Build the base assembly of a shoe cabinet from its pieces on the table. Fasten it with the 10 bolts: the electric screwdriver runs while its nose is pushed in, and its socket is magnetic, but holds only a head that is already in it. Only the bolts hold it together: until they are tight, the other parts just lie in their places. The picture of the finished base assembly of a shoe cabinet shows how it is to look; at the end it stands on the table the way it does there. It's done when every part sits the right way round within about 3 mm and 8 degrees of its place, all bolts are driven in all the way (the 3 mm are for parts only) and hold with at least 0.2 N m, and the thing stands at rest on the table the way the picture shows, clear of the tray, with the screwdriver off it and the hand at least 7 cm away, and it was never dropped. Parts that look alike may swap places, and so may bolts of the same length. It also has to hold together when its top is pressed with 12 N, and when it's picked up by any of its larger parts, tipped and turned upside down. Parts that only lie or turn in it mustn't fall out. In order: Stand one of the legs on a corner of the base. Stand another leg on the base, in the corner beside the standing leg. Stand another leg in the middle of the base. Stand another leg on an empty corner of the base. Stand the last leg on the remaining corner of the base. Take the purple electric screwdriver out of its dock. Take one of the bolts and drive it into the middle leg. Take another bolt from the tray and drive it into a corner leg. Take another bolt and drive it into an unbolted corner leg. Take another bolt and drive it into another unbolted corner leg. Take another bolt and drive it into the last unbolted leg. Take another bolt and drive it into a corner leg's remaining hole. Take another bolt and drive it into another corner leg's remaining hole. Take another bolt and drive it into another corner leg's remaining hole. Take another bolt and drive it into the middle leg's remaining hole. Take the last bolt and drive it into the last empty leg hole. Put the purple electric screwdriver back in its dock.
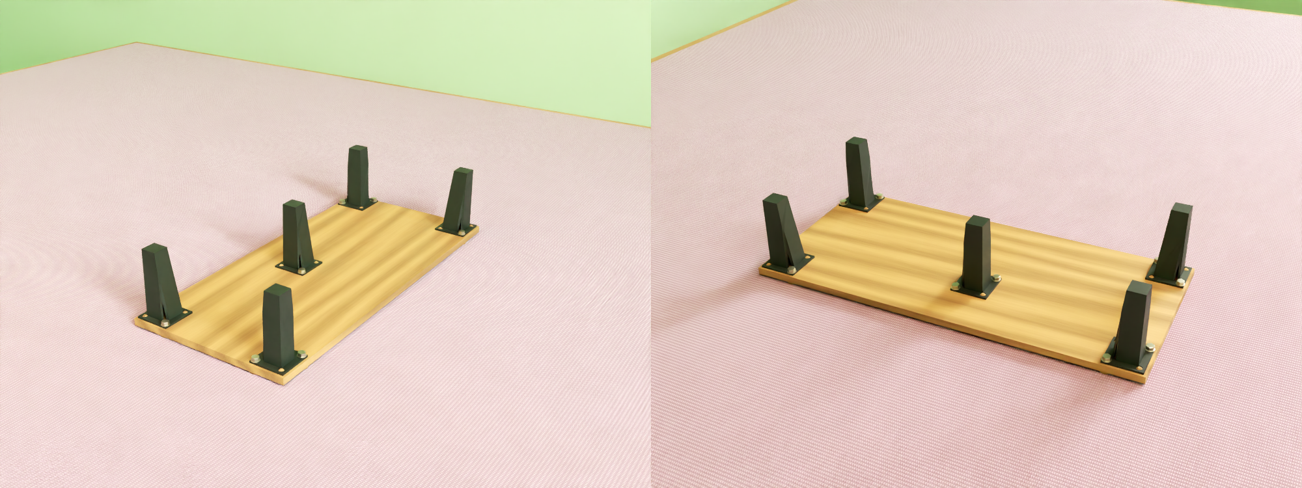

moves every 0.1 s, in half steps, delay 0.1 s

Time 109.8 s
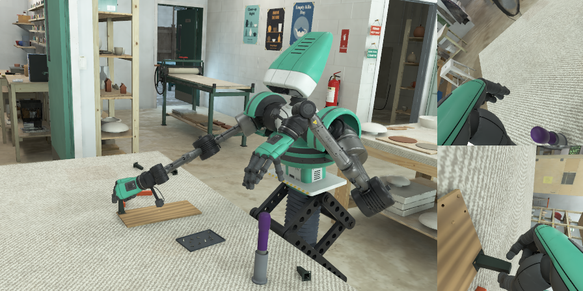C514 R413651617461565566415502448012t515528624i515566625m507544571r490540564l478540557e493608672 L538588515500600500587500550096t515512623i521394624m504394625r487393622l472396602e619599524

Rm500500502l500500501
hold
Rm500500502
hold
Rt500497500i500502500
R502492498
R504484494i500503500
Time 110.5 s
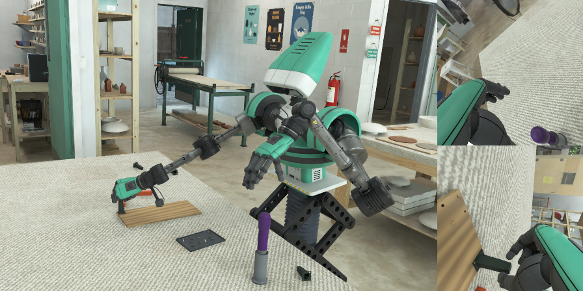C514 R414651617461565566415502448014t515526624i515567625m507544574r490540566l479539559e493608672 L538588515500600500587500550096t515512623i521394624m504394625r487393622l472396602e619599524

R508468488t500497500i500504500
R511456482i500503500e492484496
R513444480t500497500i500502500
R511442484
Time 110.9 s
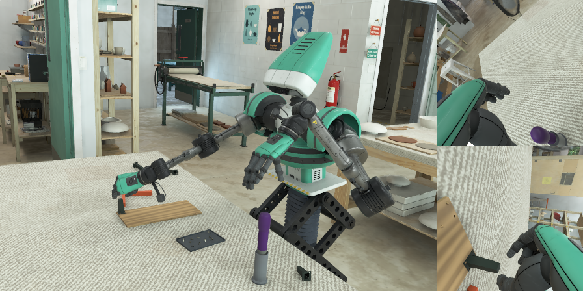C514 R416643613461565566415502448018t515523624i515570625m507544574r490540566l479539559e492605671 L538588515500600500587500550096t515512623i521394624m504394625r487393622l472396602e619600524

R510454486t500499500
R506470490500500500500
hold
hold
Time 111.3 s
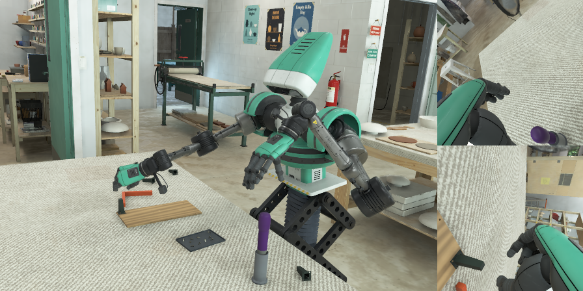C514 R417636611461565566415501448020t515523624i515571625m507544574r490540566l479539559e491603670 L538588515500600500587500550096t515512623i521394624m504394625r487393622l472396602e619599524

hold
R500498500
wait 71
R500500504498500500500
R501498516494500496500
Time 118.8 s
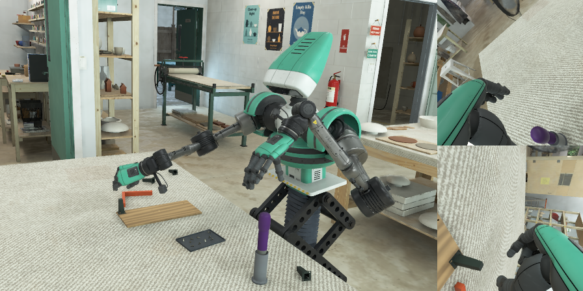C514 R417636611461565566415501448020t515522624i515571625m507544574r490540566l479539559e491603670 L538588515500600500587500550096t515512623i521394624m504394625r487393622l472396602e619599524

R503500534488500490500
R508502562475500485500
R513508586467500479500
R513506602461500475500e508510632
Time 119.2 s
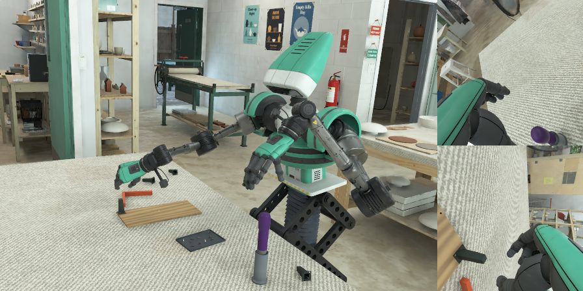C514 R418637620466575557415501448020t515522624i515571625m507544574r490540566l479539559e491606686 L538588515500600500587500550096t515512623i521394624m504394625r487393622l472396602e619600524

R514506608459500475500
R512506608457500473500
R512510606457500471500
R510508608459500471500
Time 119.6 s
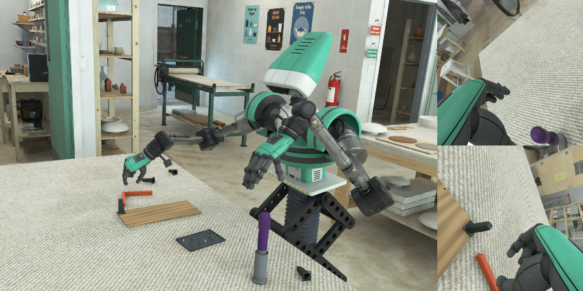C514 R422639640481593531415501447020t515522624i515571625m507544574r490540566l479539559e496606713 L538588515500600500587500550096t515512623i521394624m504394625r487393622l472396602e619599524

R510510610459500473500
R510512608457502473500
R510514606457500471500
R509514604457500471500
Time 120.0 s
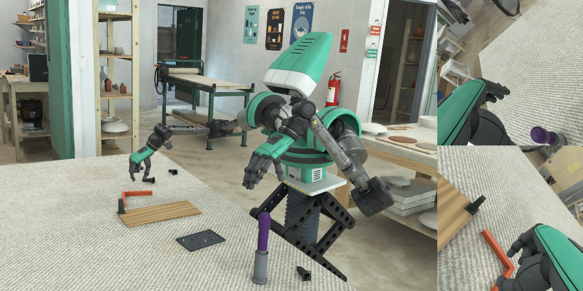C514 R424641659497600506416501446020t515522624i515571625m507544574r490540566l479539559e504599731 L538588515500600500587500550096t515512623i521394624m504394625r487393622l472396602e619599524

R511514602457500473500
R511512602457502473500
R509510604459502473500
R510512608459502473500
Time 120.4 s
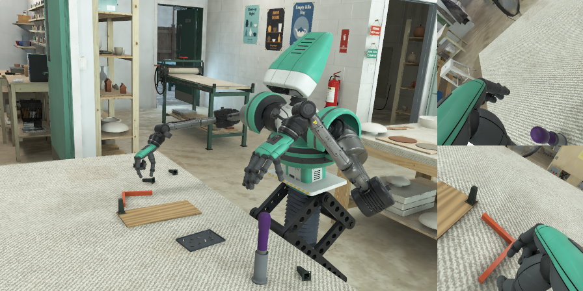C514 R428644678516596477416500446020t515522624i515571625m507544574r490540566l479539559e513587744 L538588515500600500587500550096t515512623i521394624m504394625r487393622l472396602e619599524

R512518610459500473500
R509518604459500473500
R507516588463500477500
R508512560473498483500
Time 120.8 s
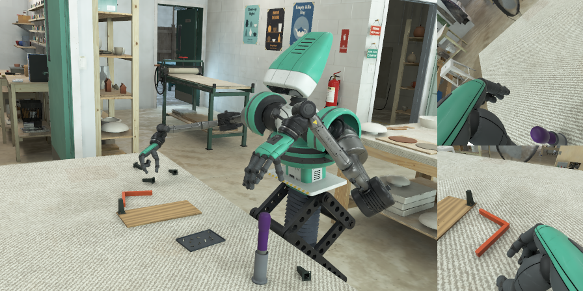C514 R430646699531581450415500447020t515522624i515571625m507544574r490540566l479539559e517594744 L538588515500600500587500550096t515512623i521394624m504394625r487393622l472396602e619599524

R509510536486498488500
R507506516494498492500
hold
hold
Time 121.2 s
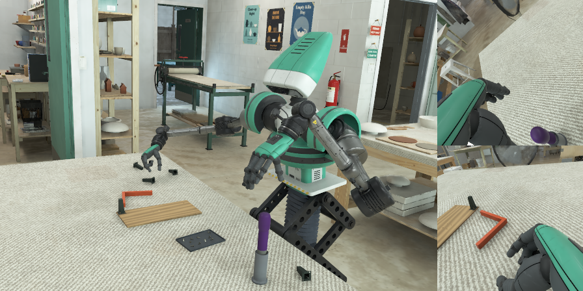C514 R432648708538570440416500446020t515522624i515571625m507544574r490540566l479539559e513599740 L538588515500600500587500550096t515512623i521394624m504394625r487393622l472396602e619599524

hold
hold
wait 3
B498497500
B493491500
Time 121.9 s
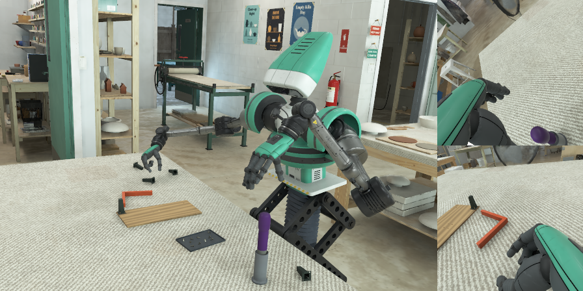C514 R432648708539570440416500446020t515522624i515571625m507544574r490540566l479539559e513599739 L538588515500600500587500550096t515512623i521394624m504394625r487393622l472396602e619599524

B488483500
B484477500
B480471500
B477466500
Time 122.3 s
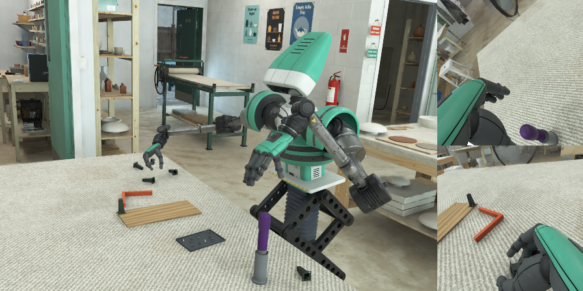C514 R433648717539570440416500446020t515522624i515571625m507544574r490540566l479539559e514599747 L539588524500600500587500550096t515512623i521394624m504394625r487393622l472396602e620599531

B474463500
B472460500
B471459500
B471458500
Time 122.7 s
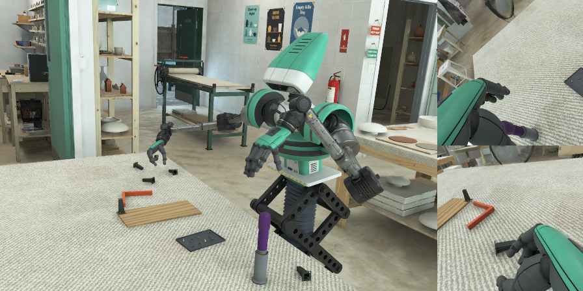C514 R435648736539570440416500446020t515522624i515571625m507544574r490540566l479539559e516599765 L541588543500600500587500550096t515512623i521394624m504394625r487393622l472396602e621599549

B471459500
B473461500
B476466500
B479470499
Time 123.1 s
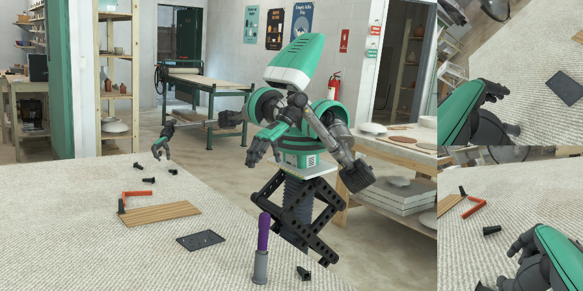C514 R437648759539570440416500446020t515522624i515571625m507544574r490540566l479539559e518599790 L543588566500600500587500550096t515512623i521394624m504394625r487393622l472396602e623599574

B483475500
B487482500
B492489500
hold
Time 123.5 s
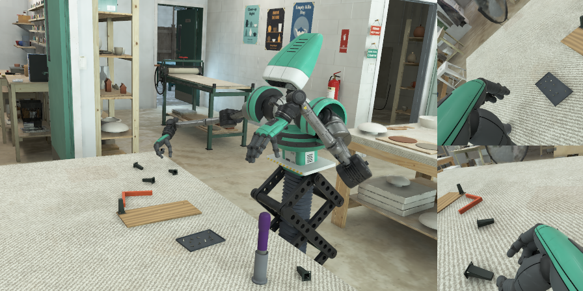C514 R438648768539570440416500446020t515522624i515571625m507544574r490540566l479539559e519599799 L544588576500600500587500550096t515512623i521394624m504394625r487393622l472396602e624599583

hold
hold
hold
hold
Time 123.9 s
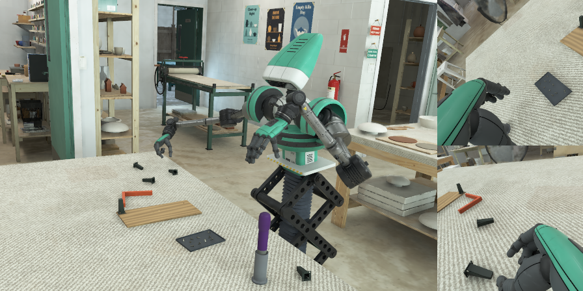C514 R438648768539570440416500446020t515522624i515571625m507544574r490540566l479539559e519599800 L544588575500600500587500550096t515512623i521394624m504394625r487393622l472396602e624599584

hold
hold
hold
hold
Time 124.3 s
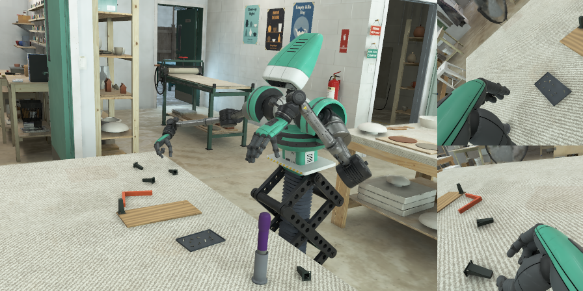C514 R438648769539570440416500446020t515522624i515571625m507544574r490540566l479539559e519599800 L544588576500600500587500550096t515512623i521394624m504394625r487393622l472396602e624599584

hold
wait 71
R504504496
R508512490
R513522478
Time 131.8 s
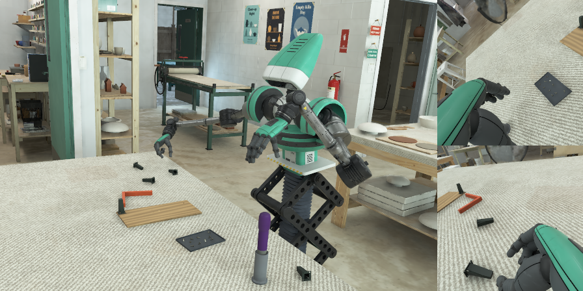C514 R438648768539570440416500446020t515522624i515571625m507544574r490540566l479539559e519599800 L544588576500600500587500550096t515512623i521394624m504394625r487393622l472396602e624599584

R519532465
R523538459500502500500
R523540463
R519538471
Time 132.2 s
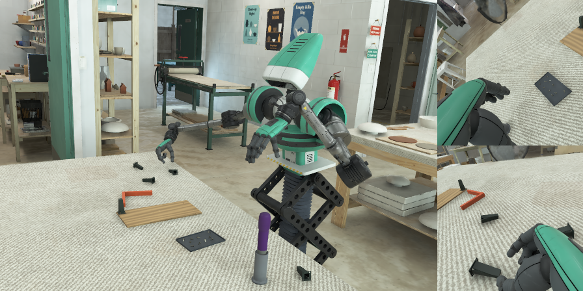C514 R441654762538570440416500446020t515522624i515571625m507544574r490540566l479539559e523602801 L544588576500600500587500550096t515512623i521394624m504394625r487393622l472396602e624599584

R513532480t500501500
R508526486
R506520492
R504512496
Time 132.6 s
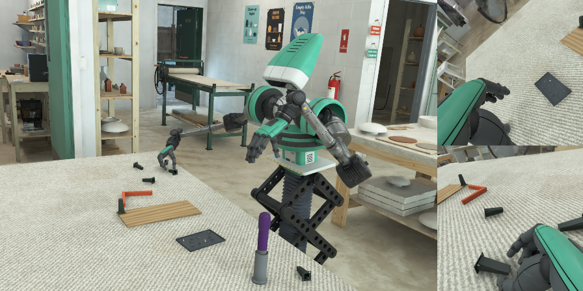C514 R444662757538570440415500447019t515523624i515571625m507544574r490540566l479539559e525606800 L544588576500600500587500550096t515512623i521394624m504394625r487393622l472396602e624599584

R502506498
hold
hold
R500498500
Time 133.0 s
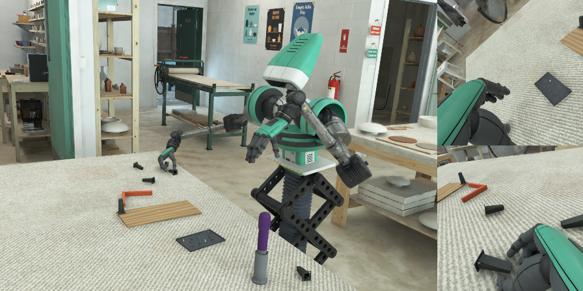C514 R445663756538570440415500447019t515523624i515571625m507544574r490540566l479539559e525606800 L544588576500600500587500550096t515512623i521394624m504394625r487393622l472396602e624599584

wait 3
R500502500
R500506500
R502508500
R500500500
hold
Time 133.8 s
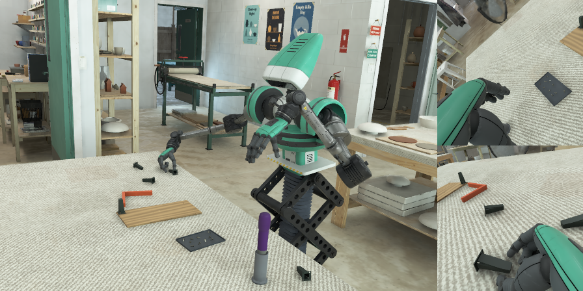C514 R445663756538570440415500447019t516524624i515571625m507544574r490540566l479539559e525607800 L544588576500600500587500550096t515512623i521394624m504394625r487393622l472396602e624599584

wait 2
Rt499500500
hold
Rt499501500i500499500
Rt499505500i499495500
hold
Rt499505500i500495500
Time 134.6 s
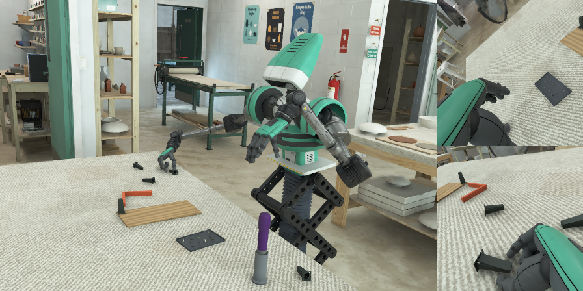C514 R445663756538570440415500447015t515526624i515569626m507544574r490540566l479539559e525607800 L544588576500600500587500550096t515512623i521394624m504394625r487393622l472396602e624599584

Rt500504500i501494500
R502500500t500504500i501494500
Rt499505500i500494500
Rt499505500i500494500
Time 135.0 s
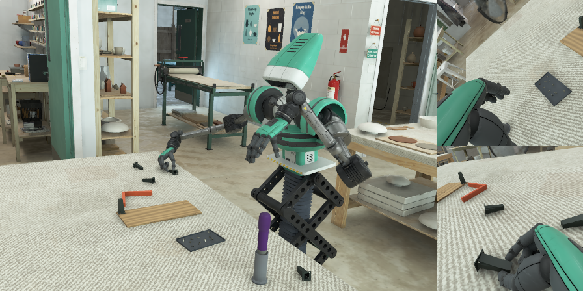C514 R445663756538570440415500447007t516530625i516562626m507544574r490540566l479539559e525606800 L544588576500600500587500550096t515512623i521394624m504394625r487393622l472396602e624599584

Rt499505500i500494500
Rt499501500i500498500
Rt500505498i501495498m500500499
R500500500t501510496i502491496m500500497r500500497l500501498
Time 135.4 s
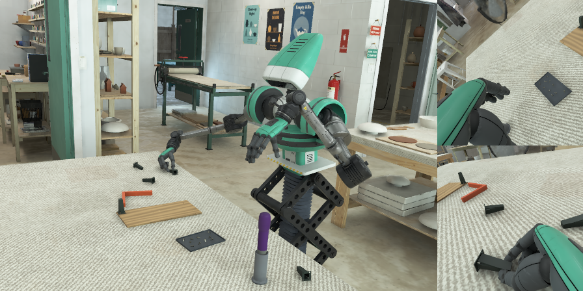C514 R445663756538570440415500447004t516532625i516559626m507544574r490540566l479539559e525606800 L544588576500600500587500550096t515512623i521394624m504394625r487393622l472396602e624599584

Rt501513496i502488496l501500497
Ri502489496m500500497r500500497l501501497
Rm500500497r500500497l501501498
Rm500500497r500500497l500500498
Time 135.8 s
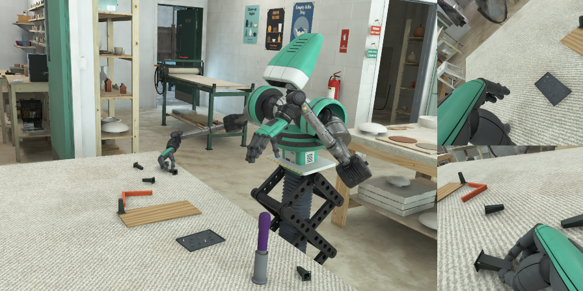C514 R445663756538570440415500447002t516534624i516558626m507544571r490540563l479540556e525606800 L544588576500600500587500550096t515512623i521394624m504394625r487393622l472396602e624599584

Rm500500497r500500497l500500498
R500498500m500500497r500500497l500500498
R500488500m500500497r500501497l500501498
R500476500m500500497l500501498
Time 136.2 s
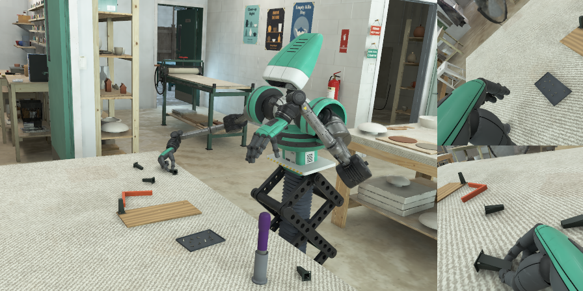C514 R445663756538570440415500447002t516534624i516558625m507544567r490540559l479540554e525606800 L544588576500600500587500550096t515512623i521394624m504394625r487393622l472396602e624599584

R498460502m500500497r500501498l500501498
R498452502m500500497r500501498
R500456502m500501498l500501499
R502468500r500501499
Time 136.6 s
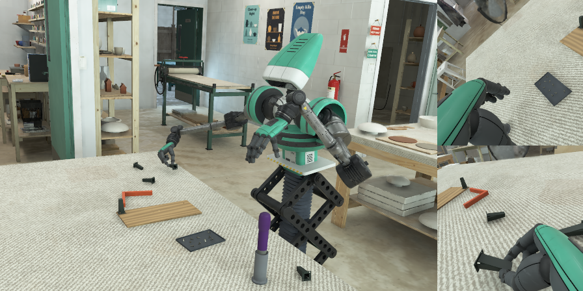C514 R444655757538570440415500447002t516534624i516558625m507544563r490541557l478541551e526603803 L544588576500600500587500550096t515512623i521394624m504394625r487393622l472396602e624599584

R502482500r500502499
hold
hold
hold
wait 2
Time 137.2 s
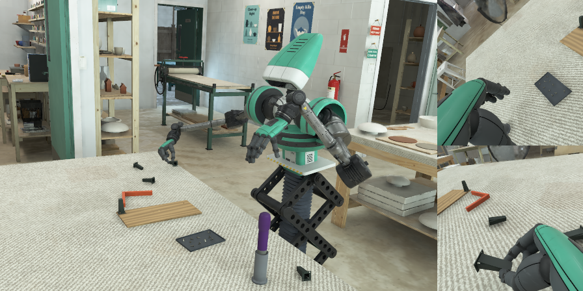C514 R445652757538570440415500447003t516534624i516558625m507545563r490543556l478542551e527601804 L544588576500600500587500550096t515512623i521394624m504394625r487393622l472396602e624599584

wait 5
Rt502511496
hold
hold
Rt501511497
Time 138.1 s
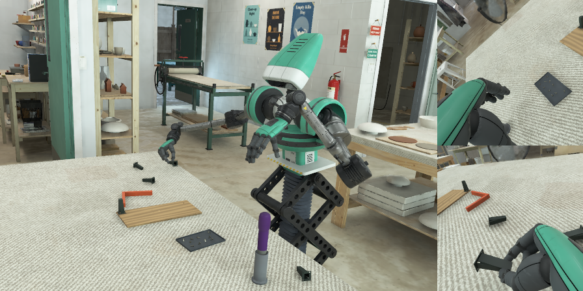C514 R445652757538570440415500447003t516534624i516558625m507545563r490543556l478542551e527601804 L544588576500600500587500550096t515512623i521394624m504394625r487393622l472396602e624599584

hold
hold
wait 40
Rt502511496
hold
